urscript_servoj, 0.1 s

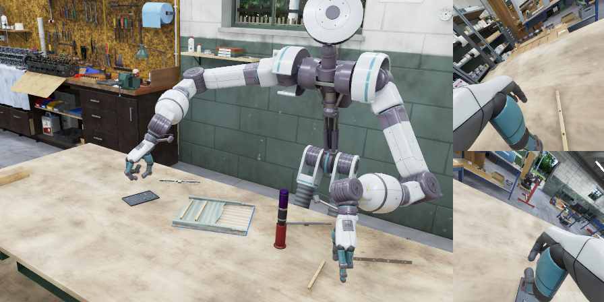R joints 73 74 -76 95 47 -49 58, 704 -556 903, 0 0 -100, 94 -34 0, 7, tips 24 39 133, 27 78 135, 9 54 93. L joints 30 34 -20 106 7 -84 56, 676 342 822, 0 0 -100, -85 -53 0, 63, tips 22 -1 153, 22 -115 154, 9 -54 93. Torso joints 526. Base. Camera 1833 665 1608, -78 -53 -33, -57 82 3
servoj([1.2828, 1.2890, -1.3227, 1.6645, 0.8284, -0.8570, 1.0077]) # right
rq_move(240) # right
set_thumb([0.024, 0.039, 0.133]) # right
set_index([0.027, 0.078, 0.135]) # right
set_middle([0.009, 0.054, 0.093]) # right
servoj([0.5255, 0.5997, -0.3504, 1.8517, 0.1266, -1.4726, 0.9730]) # left
rq_move(119) # left
set_thumb([0.022, -0.001, 0.153]) # left
set_index([0.022, -0.115, 0.154]) # left
set_middle([0.009, -0.054, 0.093]) # left
set_torso([0.526])
set_base([0.000, 0.000, 0.0000])

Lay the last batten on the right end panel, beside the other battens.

servoj([1.2819, 1.2877, -1.3234, 1.6629, 0.8280, -0.8569, 1.0075]) # right
rq_move(241) # right
servoj([0.5188, 0.6626, -0.3729, 1.8529, 0.2481, -1.3344, 0.8326]) # left
rq_move(148) # left
set_thumb([0.022, -0.012, 0.153]) # left
set_index([0.022, -0.105, 0.154]) # left
